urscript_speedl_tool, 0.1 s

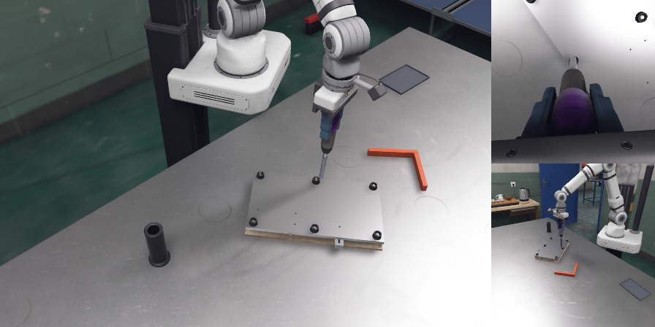R 189 680 791, 0 100 1, -59 0 -81, 34. Base. Camera 1651, 0 71 71, 100 0 0

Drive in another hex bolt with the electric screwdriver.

speedl(in_tool([0.000, 0.000, 0.000, 0.00, 0.00, 0.00]), a=5)
rq_move(254)
set_base([0.000, 0.000, 0.00])
